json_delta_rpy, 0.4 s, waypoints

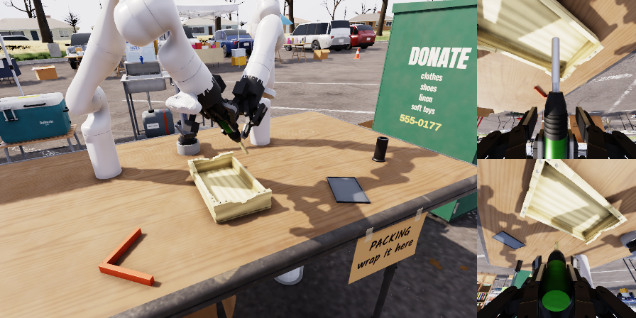R 458 14 255, -31 54 -78, -87 -50 0, 33. L 440 46 225, 33 -56 -76, 86 51 0, 58. Camera 1073 -218 460, -83 35 -43, 41 91 -4

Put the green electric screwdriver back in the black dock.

{"right": {"position": {"x": -0.3, "y": 0.3, "z": -0.2}, "rotation": {"roll": 0.6, "pitch": -0.4, "yaw": 0.6}, "grip": 0.01}, "left": {"position": {"x": -0.8, "y": 0.9, "z": 0.3}, "rotation": {"roll": 0.4, "pitch": -0.5, "yaw": 0.5}, "grip": 0.00}}
